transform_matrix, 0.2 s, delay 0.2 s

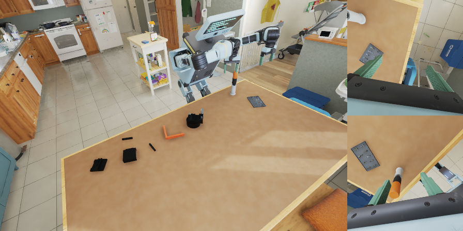R 378 18 1009, 0 0 -100, -61 -79 0, 75. L 439 344 1009, 0 0 -100, 0 100 0, 110. Base. Camera 1269 -931 1617, -71 32 -63, 49 86 -11
right matrix: 0.789 -0.614 0.002 0.378 -0.614 -0.789 -0.001 0.018 0.002 -0.001 -1.000 1.009; gripper: 0.075
left matrix: -1.000 -0.001 0.001 0.439 -0.001 1.000 0.001 0.344 -0.001 0.001 -1.000 1.009; gripper: 0.110
base: 0.000 0.000 0.000

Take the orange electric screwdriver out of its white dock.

right matrix: 0.539 -0.842 0.003 0.364 -0.842 -0.539 0.004 0.087 -0.002 -0.005 -1.000 1.008
left matrix: -1.000 -0.001 0.001 0.439 -0.001 1.000 0.001 0.344 -0.001 0.001 -1.000 1.008
